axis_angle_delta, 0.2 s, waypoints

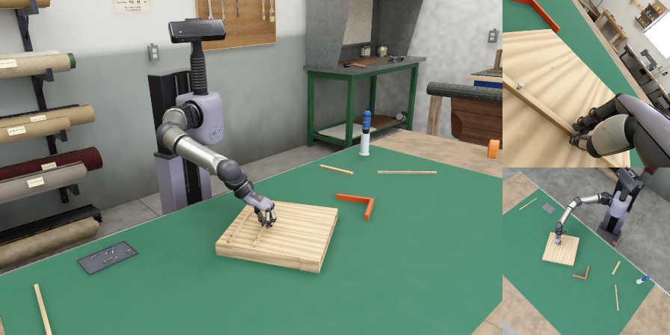R 635 -371 52, 3 9 -100, 98 18 5, 2, tips 13 30 105, 20 43 106, 6 46 105, -8 34 52. Base. Camera 1247 -1236 654, -56 74 -37, 81 59 -4

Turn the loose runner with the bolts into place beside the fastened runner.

position: 0.0 0.0 -0.1; gripper: 0.0; thumb: 0.1 0.3 -0.1; index: -0.1 -0.2 -0.1; middle: 0.0 -0.1 0.0; ring: 0.0 0.0 0.0
base: 0.0 0.0 0.0
